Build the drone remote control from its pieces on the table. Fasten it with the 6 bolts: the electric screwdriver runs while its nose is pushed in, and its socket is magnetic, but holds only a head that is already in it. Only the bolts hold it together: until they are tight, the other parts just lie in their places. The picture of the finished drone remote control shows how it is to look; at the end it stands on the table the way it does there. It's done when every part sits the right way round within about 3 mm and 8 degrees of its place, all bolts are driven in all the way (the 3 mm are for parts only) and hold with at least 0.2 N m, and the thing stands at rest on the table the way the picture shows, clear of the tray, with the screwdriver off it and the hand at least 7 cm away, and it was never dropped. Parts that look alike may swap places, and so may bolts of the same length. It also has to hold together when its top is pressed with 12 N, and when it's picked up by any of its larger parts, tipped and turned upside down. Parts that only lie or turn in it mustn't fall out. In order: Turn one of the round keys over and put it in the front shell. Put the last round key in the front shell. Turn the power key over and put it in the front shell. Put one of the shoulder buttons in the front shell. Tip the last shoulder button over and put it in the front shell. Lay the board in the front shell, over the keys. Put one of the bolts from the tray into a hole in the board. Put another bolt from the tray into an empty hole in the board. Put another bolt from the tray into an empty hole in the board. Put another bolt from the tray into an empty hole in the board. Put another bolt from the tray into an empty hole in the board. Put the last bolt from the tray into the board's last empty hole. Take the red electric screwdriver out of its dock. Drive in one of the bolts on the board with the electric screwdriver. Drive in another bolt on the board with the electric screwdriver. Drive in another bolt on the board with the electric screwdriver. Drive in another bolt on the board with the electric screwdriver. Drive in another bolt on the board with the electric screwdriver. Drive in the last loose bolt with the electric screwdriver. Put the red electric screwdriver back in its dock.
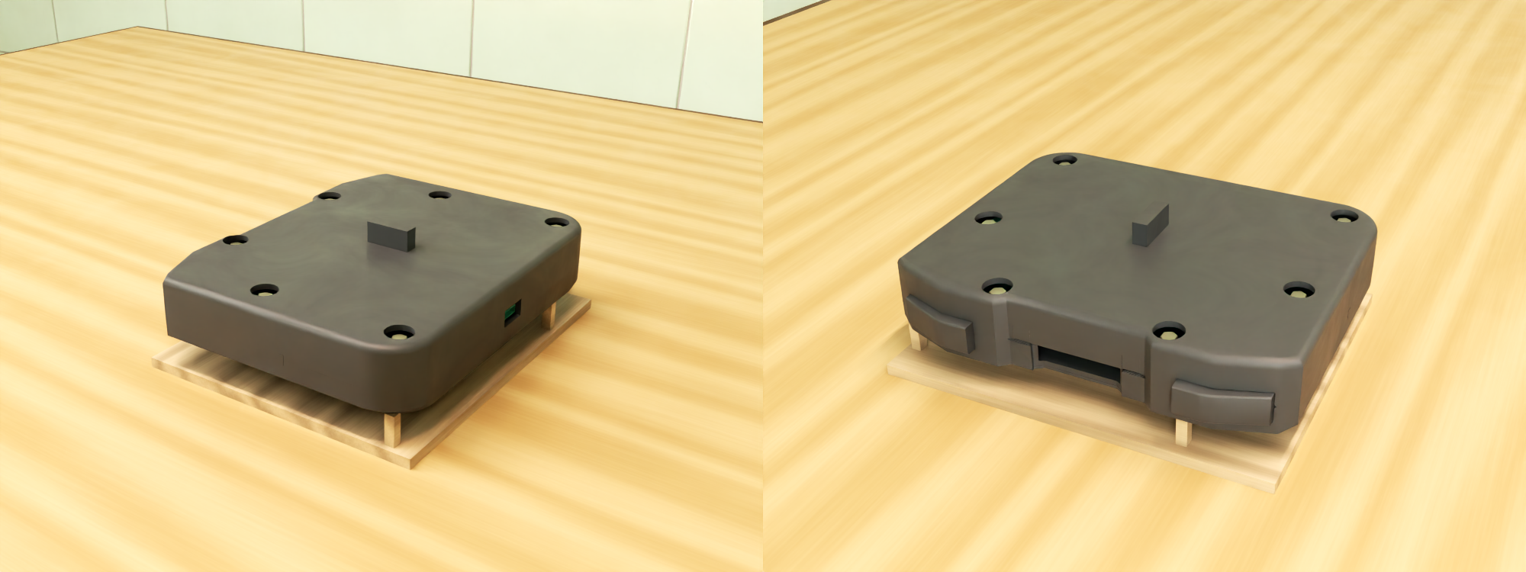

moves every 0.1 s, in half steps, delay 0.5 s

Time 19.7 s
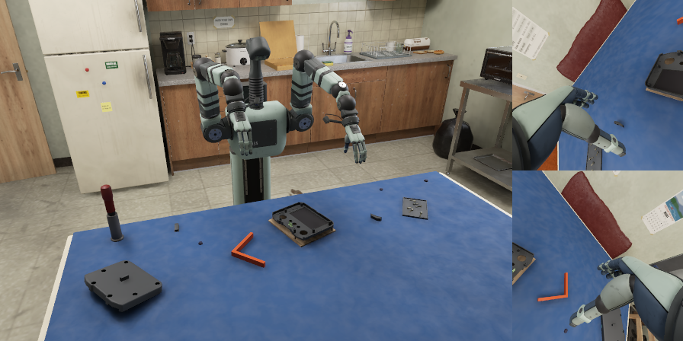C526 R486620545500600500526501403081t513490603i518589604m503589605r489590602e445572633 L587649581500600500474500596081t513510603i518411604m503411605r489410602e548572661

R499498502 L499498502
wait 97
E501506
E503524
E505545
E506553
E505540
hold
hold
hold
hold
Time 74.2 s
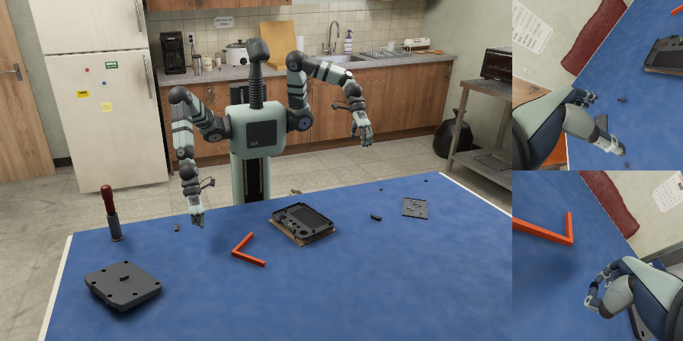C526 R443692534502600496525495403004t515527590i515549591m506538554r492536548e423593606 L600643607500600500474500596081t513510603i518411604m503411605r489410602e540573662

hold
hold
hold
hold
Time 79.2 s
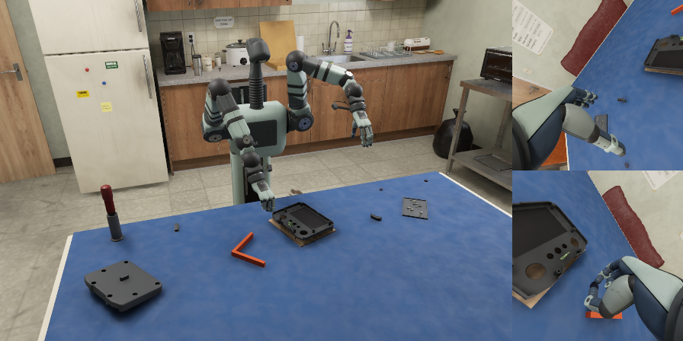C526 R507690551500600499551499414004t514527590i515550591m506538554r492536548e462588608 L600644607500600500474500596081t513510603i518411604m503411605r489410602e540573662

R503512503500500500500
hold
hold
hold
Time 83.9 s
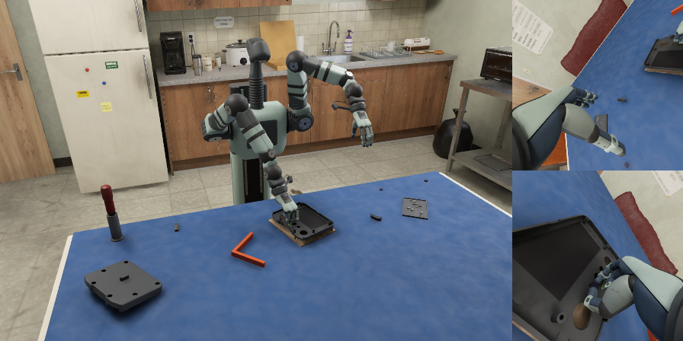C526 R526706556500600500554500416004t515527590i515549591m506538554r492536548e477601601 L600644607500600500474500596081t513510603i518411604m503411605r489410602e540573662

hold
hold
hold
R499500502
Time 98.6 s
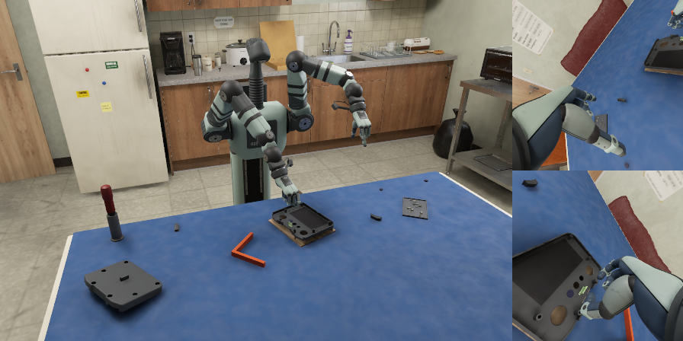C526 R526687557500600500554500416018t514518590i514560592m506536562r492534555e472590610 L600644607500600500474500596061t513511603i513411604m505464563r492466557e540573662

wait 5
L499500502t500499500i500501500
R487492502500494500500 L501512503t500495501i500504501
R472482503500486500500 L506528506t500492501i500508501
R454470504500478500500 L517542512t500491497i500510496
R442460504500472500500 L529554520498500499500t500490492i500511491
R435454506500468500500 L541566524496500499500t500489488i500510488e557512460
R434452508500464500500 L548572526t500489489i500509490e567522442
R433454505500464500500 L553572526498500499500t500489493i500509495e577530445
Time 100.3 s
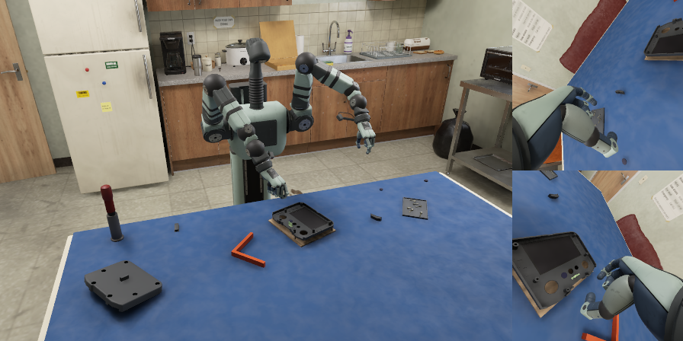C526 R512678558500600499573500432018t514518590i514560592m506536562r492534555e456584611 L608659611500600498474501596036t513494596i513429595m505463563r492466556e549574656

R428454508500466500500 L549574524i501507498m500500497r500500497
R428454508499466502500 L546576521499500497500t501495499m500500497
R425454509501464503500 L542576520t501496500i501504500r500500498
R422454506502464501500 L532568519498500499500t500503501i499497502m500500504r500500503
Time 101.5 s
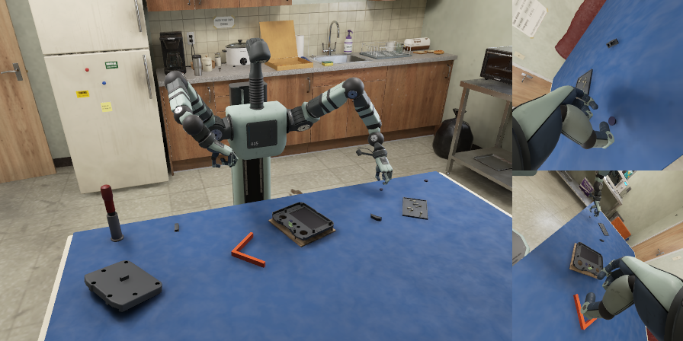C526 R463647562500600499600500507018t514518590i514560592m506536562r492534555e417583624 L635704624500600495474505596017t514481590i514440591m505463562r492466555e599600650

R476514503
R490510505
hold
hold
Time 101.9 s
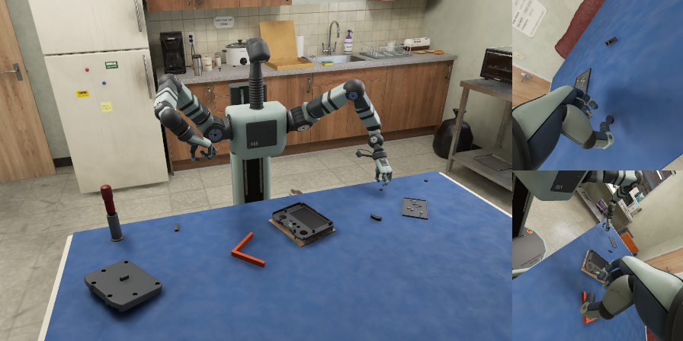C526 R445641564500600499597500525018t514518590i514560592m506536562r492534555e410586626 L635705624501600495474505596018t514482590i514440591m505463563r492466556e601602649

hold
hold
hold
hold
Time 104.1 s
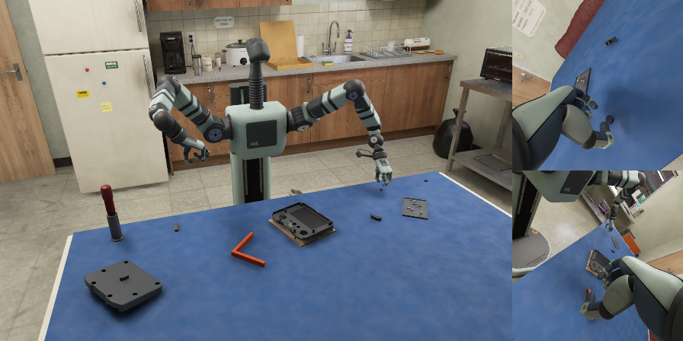C526 R440643564500600499597500526018t514518590i514560592m506536562r492534555e408586626 L635706624501600495474505596018t513482590i514440591m505463563r492466556e601602649

L502510501
L502510501
L499510502
L499508502
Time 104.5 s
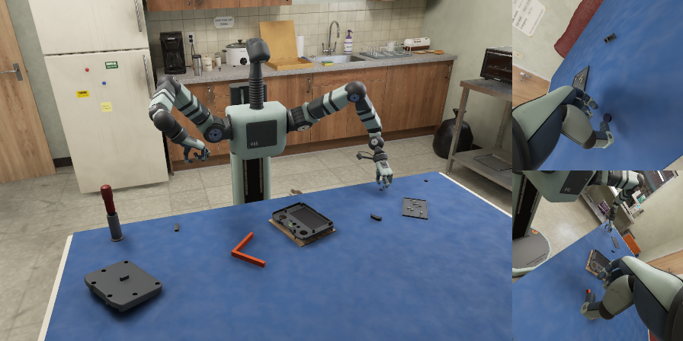C526 R441643564500600499597500526018t514518590i514560592m506536562r492534555e408586626 L636708624501600495474505596017t514481590i514440591m505463563r492466556e602604649

L502508501
L502510501
L499512502
L497512501
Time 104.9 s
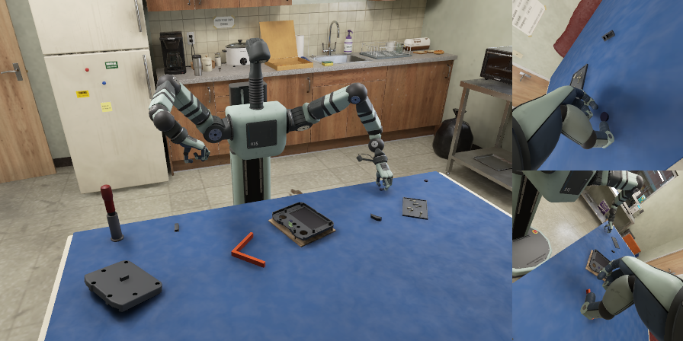C526 R441643564500600499597500526018t514518590i514560592m506536562r492534555e408586626 L636711624501600495474505596016t514481590i514441591m505463563r492466556e604606649

L499498502
Lt501500501
Lt501500501
hold
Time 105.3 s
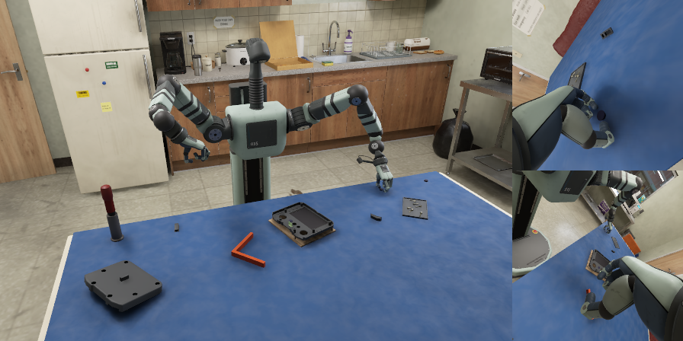C526 R441643564500600499597500526018t514518590i514560592m506536562r492534555e408586626 L637713624501600495474505596016t513481590i514441591m505463563r492466556e605608649

hold
hold
hold
hold
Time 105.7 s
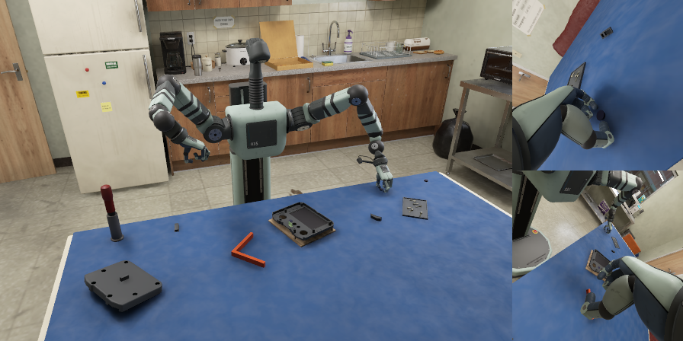C526 R441643564500600500597500526018t514518590i514560592m506536562r492534555e409587626 L637713624501600495474505596016t514481590i514441591m505463563r492466556e605608649

Lt501499500i500501500
Lt501496500i501504500
Lt501495500i501505500
hold
Lt500500499i500501500
Lt500498499i500503499m500500497r500500498
Lt500498499
Li500503499r500500497
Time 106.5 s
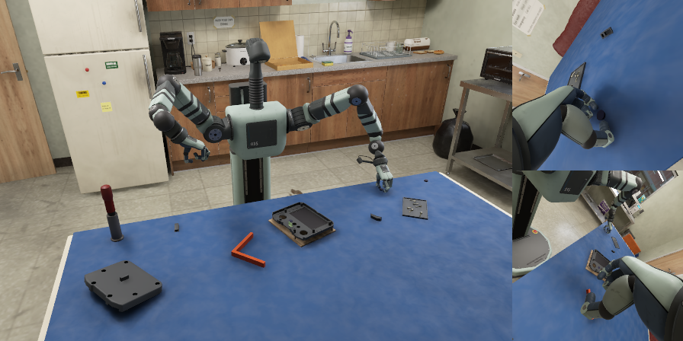C526 R441643564500600499597500526018t514518590i514560592m506536562r492534555e408586626 L637713624501600495474505596015t514480590i514442591m505463563r492466556e605608649

L499500502t500498500m500500497
Lt500498499i500503499r500500498
Lt500498500m500500497r500500498
L497500501t500497499m500500497r500500498
Lt500497500r500500498
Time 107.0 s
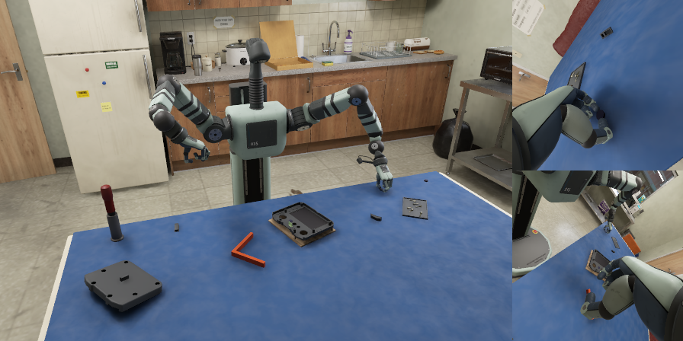C526 R441643564500600499597500526018t514518590i514560592m506536562r492534555e408586626 L637713624501600495474505596008t515475590i515447591m505463560r492466554e605608649

L499502502i500503500m500500498r500500498
Lr500499498
L499500502
Li501504499
Lt501497499r500499499
hold
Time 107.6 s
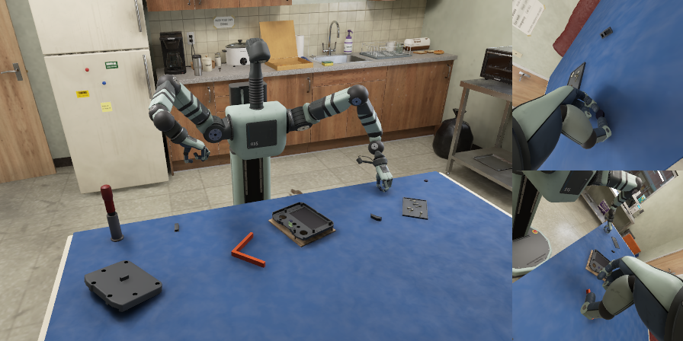C526 R440643564500600499597500526018t514518590i514560592m506536562r492534555e408586626 L636713624501600495474505596005t514473589i515448591m505463555r492466550e605608649

hold
hold
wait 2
Le503496509
hold
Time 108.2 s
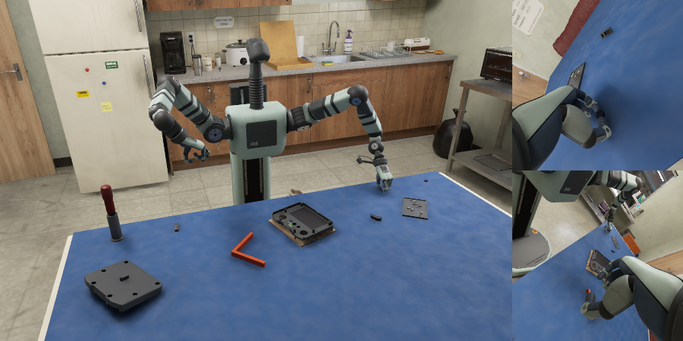C526 R440643564500600499597500526018t514518590i514560592m506536562r492534555e409586626 L637713624501600495474505596005t515473590i515449591m505463555r492464548e605608649

hold
L499492502
L499480502
L497462501t500496499
L497446501
L497434501i500503498
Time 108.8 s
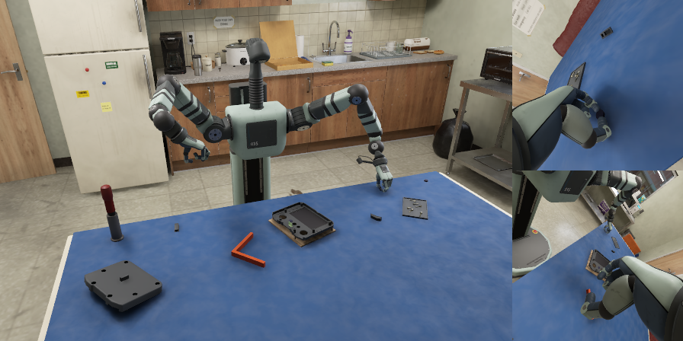C526 R440643564500600499597500526018t514518590i514560592m506536562r492534555e408586626 L637713624501600495474505596005t515473590i515449591m505463555r492464548e605608650

L499426504i500504498
L501430503
L501442503t501496499
L501458503
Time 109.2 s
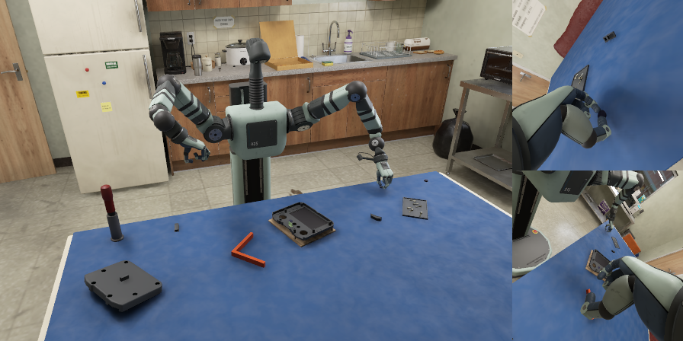C526 R441643564500600499597500526018t514518590i514560592m506536562r492534555e408586626 L636708624501600495474505596004t515473590i516450591m505463555r492464548e603604651

L500472500
L500484500
hold
hold
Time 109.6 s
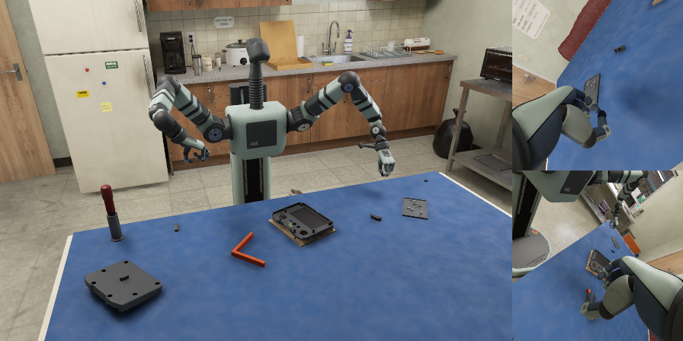C526 R440643564500600499597500526018t514518590i514560592m506536562r492534555e409586626 L636693624501600495474505596004t515473590i515450591m505463555r492464548e595594652

hold
hold
hold
hold
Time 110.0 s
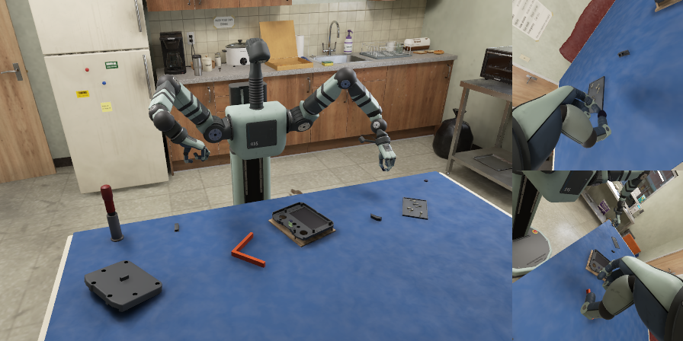C526 R440643564500600499597500526018t514518590i514560592m506536562r492534555e409586626 L637687624501600495474505596004t515472590i515450591m505463555r492464548e592590654

hold
Lt500496498
hold
hold
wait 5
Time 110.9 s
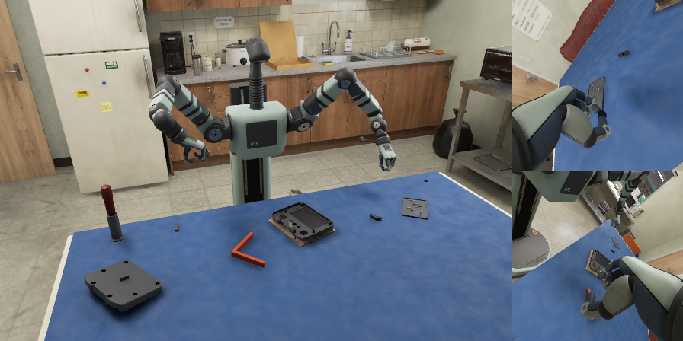C526 R440643564500600499597500526018t514518590i514560592m506536562r492534555e408586626 L637688624501600495474505596003t515472590i515450591m505463555r492464548e592590654

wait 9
B500497500
B500488500
B500475500
B500462500
B500452499
B500445499
B500441500
B500442500
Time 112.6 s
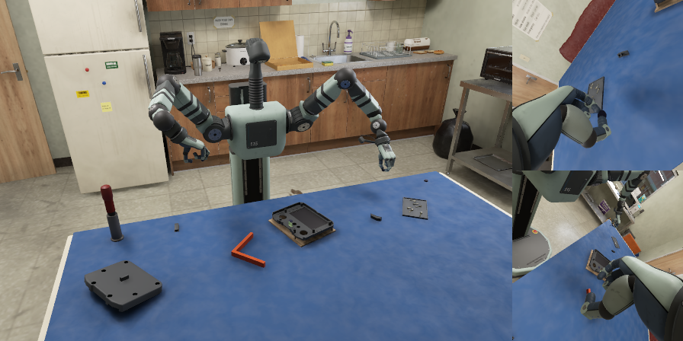C526 R440643564499600499597501526018t514518590i514560592m506536562r492534555e406586625 L635688624500600495474505596003t515472590i515450591m505463555r492464548e590590653

B500446500
B500452499
B500462499
B500475500
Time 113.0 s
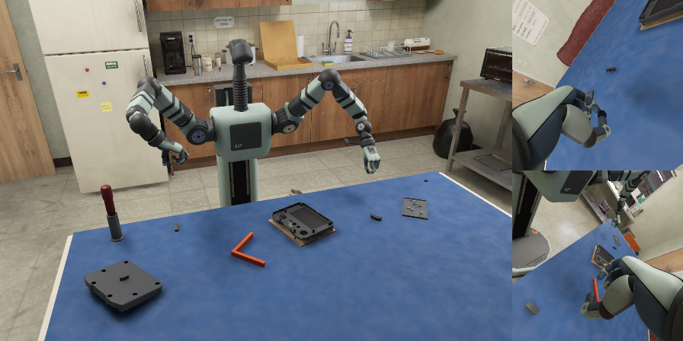C526 R418643558500600500597500525018t514518590i514560592m506536562r492534555e387587620 L615687618501600495474505597003t515472590i515450591m505463555r492464548e570590647

B500488500
hold
hold
hold
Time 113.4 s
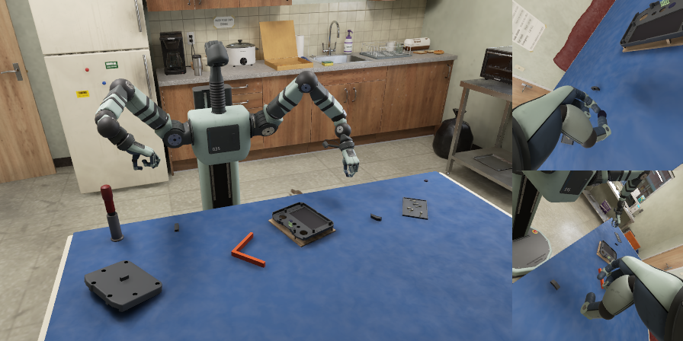C526 R395643552500600500597500525018t514518590i514560592m506536562r492534555e364586614 L591687611501600495474505597003t515472590i515450591m505463555r492464548e547590641

hold
hold
hold
hold
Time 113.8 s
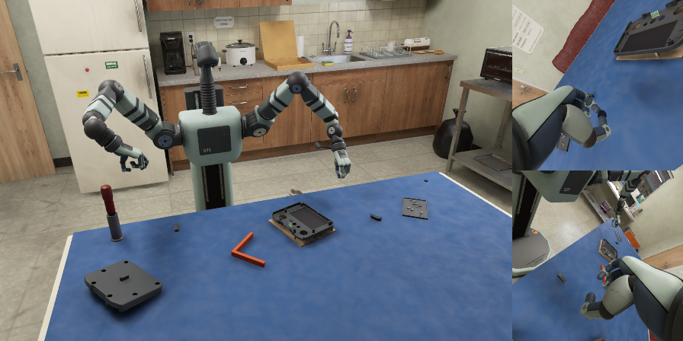C526 R388643550500600500597500525018t514518590i514560592m506536562r492534555e357586612 L585687609501600495474505597003t515472590i515450591m505463555r492464548e541591639

hold
hold
hold
hold
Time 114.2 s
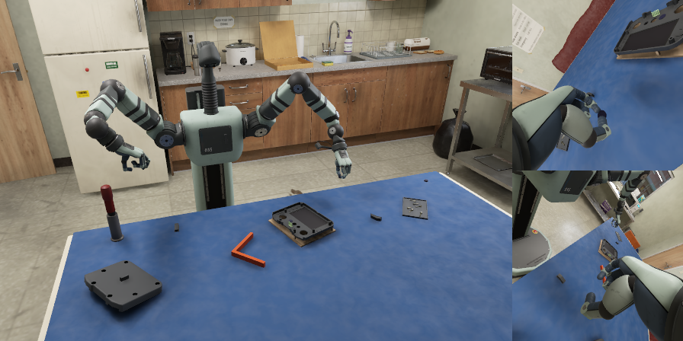C526 R389643550500600499597500525018t514518590i514560592m506536562r492534555e357586612 L585687610501600495474505597003t515472590i515450591m505463555r492464548e540590639

Li500503499
hold
hold
hold
hold
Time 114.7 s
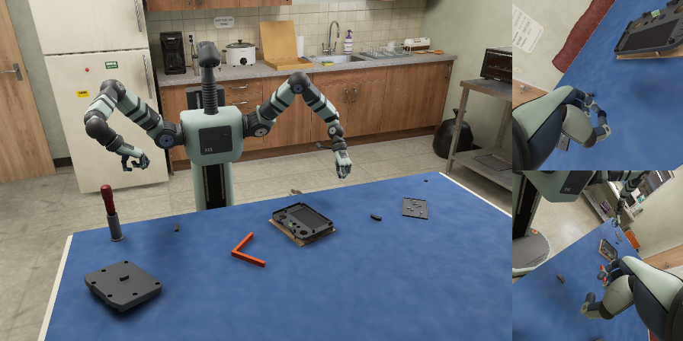C526 R389643550500600499597500525018t514518590i514560592m506536562r492534555e357586612 L585687610501600495474505597003t515472590i515450591m505463555r492464548e540590639

Li501504498
hold
hold
hold
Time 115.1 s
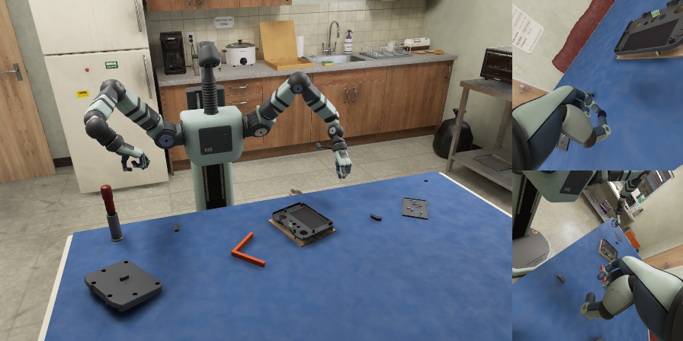C526 R389643550500600499597500525018t514518590i514560592m506536562r492534555e357586612 L585688610501600495474505597003t515472590i515449592m505463555r492464548e540590639

hold
hold
hold
hold
L493498496
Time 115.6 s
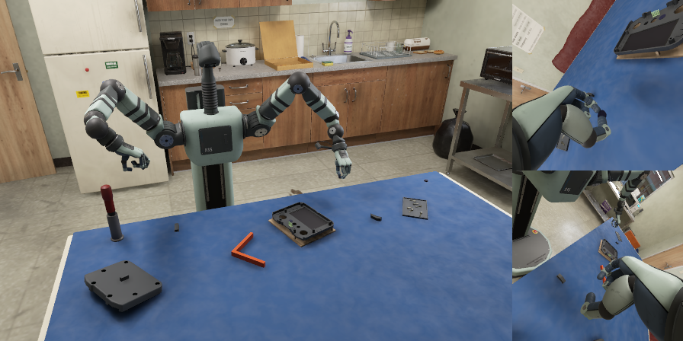C526 R389643550500600499597500525018t514518590i514560592m506536562r492534555e357586612 L585688610501600495474505597003t515472590i515449592m505463555r492464548e540590639

L484498484500502500500
L472498470502504501500
L460498455502506501500
L447498443502508501500
L441496437502508501500
L438498432502508501500
L437500429500508500500
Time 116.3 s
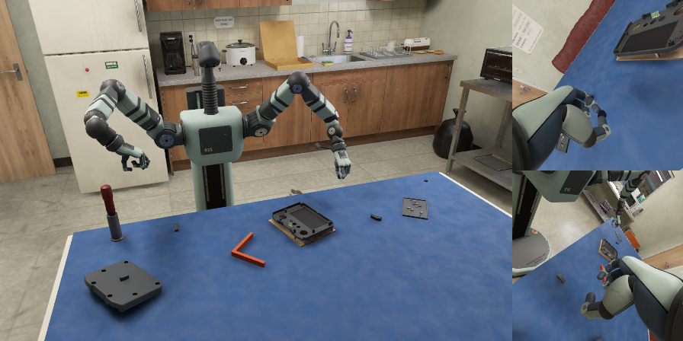C526 R389643550500600499597500525018t514518590i514560592m506536562r492534555e357586612 L584687608500600495475505597003t515472590i515449592m505463555r492464548e539590638

L438500425501508498500
L441500424502508501500
L440502426502508501500
L439506428500508500500
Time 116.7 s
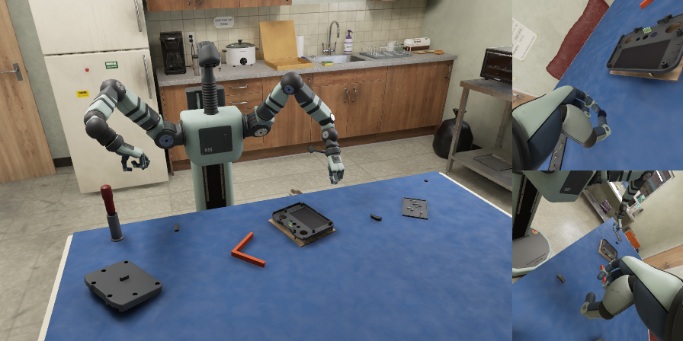C526 R389643550500600499597500525018t514518590i514560592m506536562r492534555e357586612 L573687596500600497480503598003t515472590i515449592m505463555r492464548e531589631

L437512429500508500500
L437514429502508501500
L438518432502506501500e453528464
L441524435500506500500
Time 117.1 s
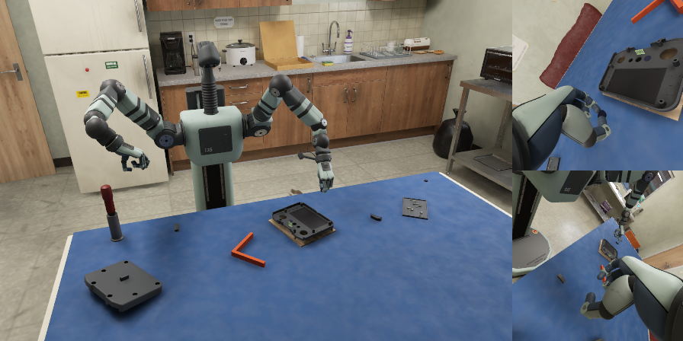C526 R389643550500600499597500525018t514518590i514560592m506536562r492534555e357586612 L559687579500600498486502599003t515472590i515449592m505463555r492464548e519589622

L448532441
L462536454
L476534471
L487528487
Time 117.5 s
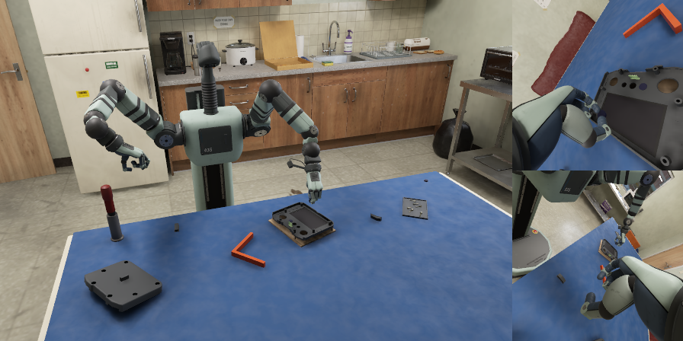C526 R389643550500600499597500525018t514518590i514560592m506536562r492534555e357586613 L546690563500600500492500600003t515472590i515450592m505463555r492464548e509593615

L495518496
L499508502
hold
hold
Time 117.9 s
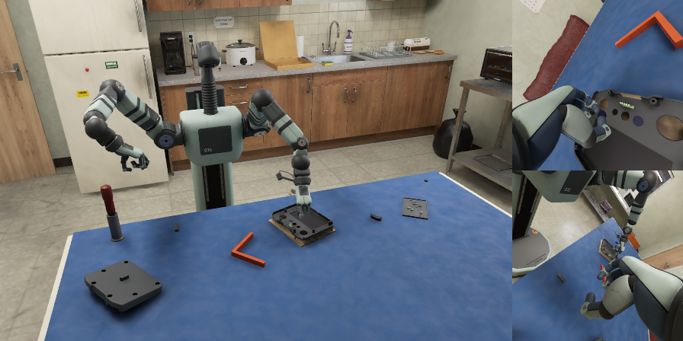C526 R389643550500600499597500525018t514518590i514560592m506536562r492534555e357586613 L534697549500600500495500600003t515472590i515450592m505463555r492464548e502600608

hold
hold
hold
hold
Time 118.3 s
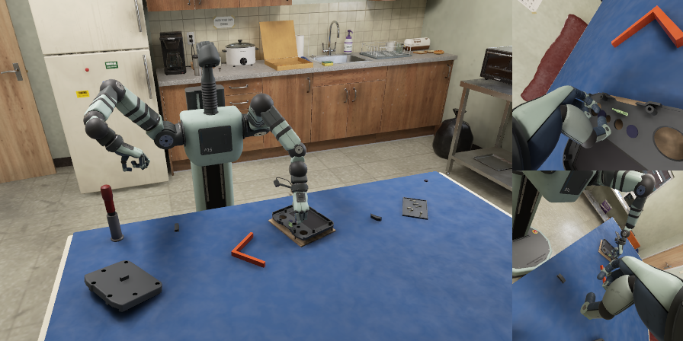C526 R389643550500600499597500525018t514518590i514560592m506536562r492534555e357586613 L532701547500600500495500600003t515472590i515450592m505463555r492464548e501603606

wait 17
L502502501
L504508499
L506510500
L506510500
L504510499
L504510499
L502510501
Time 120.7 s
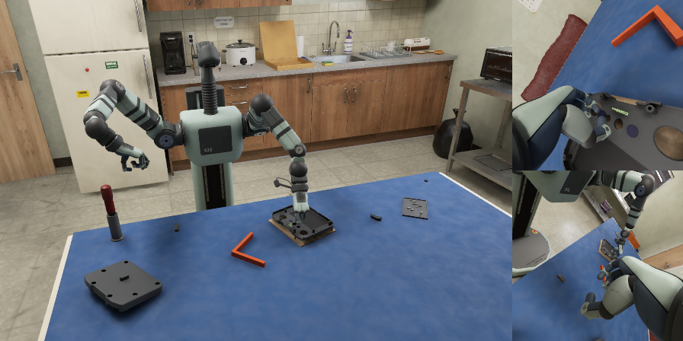C526 R389643550500600499597500525018t514518590i514560592m506536562r492534555e357586613 L532702547500600500495500600003t515472590i515450592m505463555r492464548e502603606

L501510503
L501510503
L501508503
L501498503
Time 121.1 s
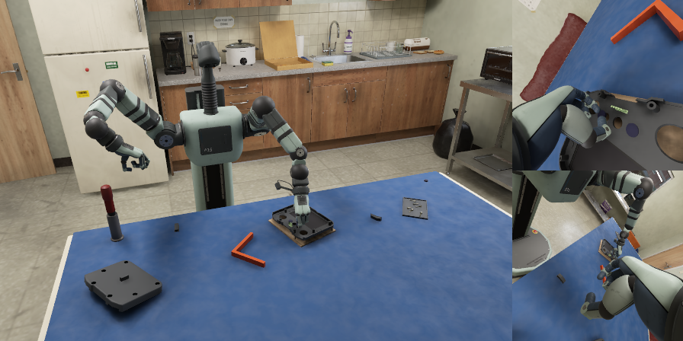C526 R389643550500600499597500525018t514518590i514560592m506536562r492534555e357586613 L533704546500600500495500600003t515472590i515450592m505463555r492464548e503605605

hold
hold
hold
hold
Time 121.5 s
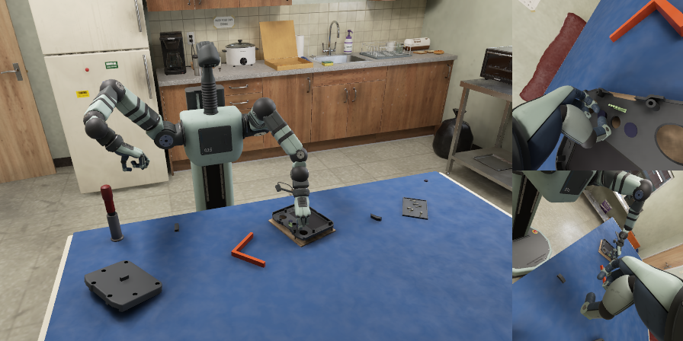C526 R388643550500600499597500525018t514518590i514560592m506536562r492534555e357586613 L534706546500600499495500600003t515472590i515450591m505463555r492464548e504607604

Lt501496499
hold
hold
Lt501496498
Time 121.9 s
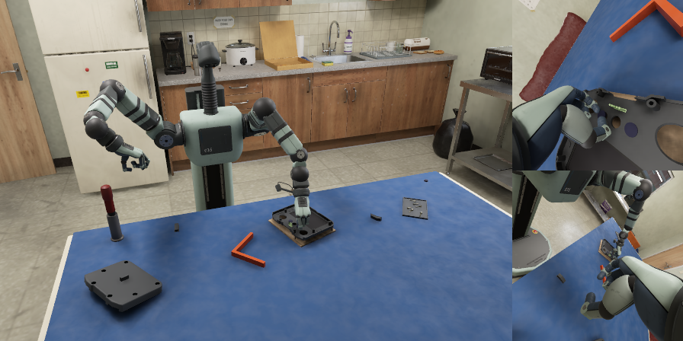C526 R389643550500600500597500525018t514518590i514560592m506536562r492534555e357586612 L534706546500600500495500600003t515472590i515450591m505463555r492464548e504606604

L499500502
L499500504
hold
L499502502
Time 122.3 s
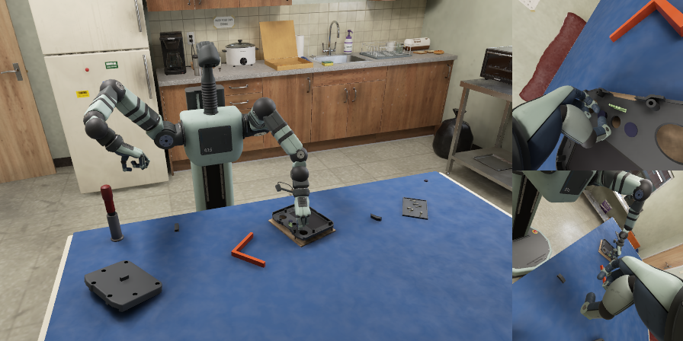C526 R389643550500600499597500525018t514518590i514560592m506536562r492534555e357586613 L534706546500600500495500600003t515472590i515450591m505463555r492464548e504606604

L501502503
Li500503499
hold
L501500504
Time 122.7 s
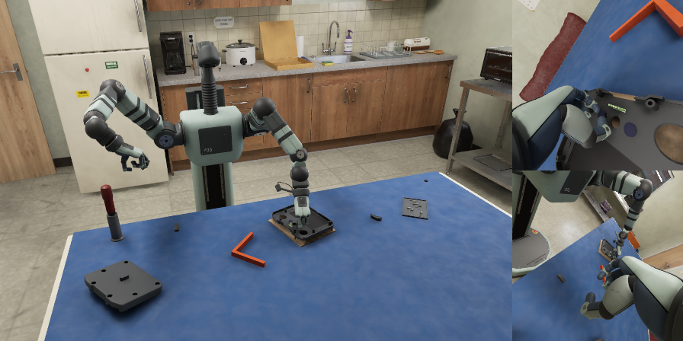C526 R389643550500600499597500525018t514518590i514560592m506536562r492534555e357586613 L534706547500600500495500600003t515472590i515450591m505463555r492464548e504606604

L499500504
L499500502
L499502502
hold
